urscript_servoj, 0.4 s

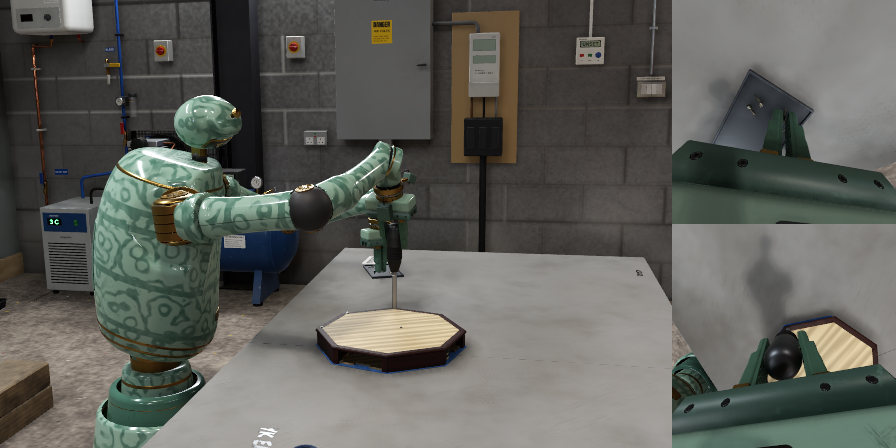R joints 112 29 -81 86 129 -105 31, 604 -94 962, 13 24 -96, 87 -49 -1, 36. L joints 70 41 -40 77 107 -134 6, 606 360 786, 0 0 -100, -89 -46 0, 6. Torso joints 184. Base. Camera 417 -1952 1373, 3 98 -19, 100 -3 -2
servoj([1.9615, 0.5017, -1.4052, 1.4967, 2.2460, -1.8344, 0.5385]) # right
rq_move(172) # right
servoj([1.2213, 0.7111, -0.6925, 1.3450, 1.8661, -2.3351, 0.1114]) # left
rq_move(241) # left
set_torso([0.184])
set_base([0.000, 0.000, 0.0000])

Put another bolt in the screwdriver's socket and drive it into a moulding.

servoj([1.9535, 0.5003, -1.4079, 1.4938, 2.2412, -1.8314, 0.5350]) # right
rq_move(195) # right
servoj([1.2153, 0.7190, -0.7025, 1.3288, 1.8401, -2.2931, 0.2220]) # left
rq_move(255) # left
set_base([0.000, 0.000, -0.0004])
